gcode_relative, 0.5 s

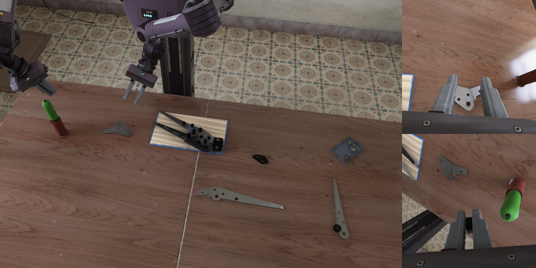R 470 -331 267, -18 37 -91, 43 -81 -41, 9. L 394 -70 187, 69 -34 -64, -13 -93 35, 31. Base. Camera 1206 315 1170, -57 -8 -81, -15 99 1

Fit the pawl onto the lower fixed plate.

T1 G91 G1 X-2.1 Y120.7 Z-5.3 A13.1 B-3.9 C12.6 S0.3
T2 G91 G1 X10.7 Y-20.9 Z-14.3 A0.0 B-2.4 C-0.7 S31.0
